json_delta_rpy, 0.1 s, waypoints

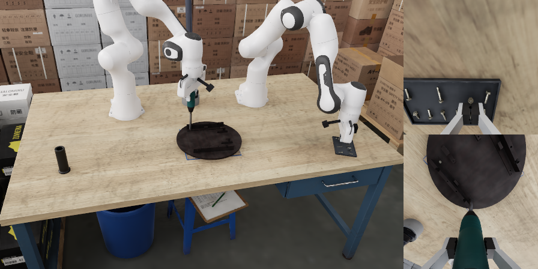R 311 -75 208, 0 0 -100, 75 -67 0, 36. L 534 627 27, 0 0 -100, -90 44 -1, 2. Camera 1710 -426 961, -80 23 -56, 26 97 4

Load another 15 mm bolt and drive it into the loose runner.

{"right": {"position": {"x": -0.1, "y": 0.1, "z": -3.9}, "rotation": {"roll": -0.1, "pitch": 0.2, "yaw": 0.0}, "grip": 0.33}, "left": {"position": {"x": -10.5, "y": -44.6, "z": 51.1}, "rotation": {"roll": -9.9, "pitch": 2.5, "yaw": 7.5}, "grip": 0.01}}
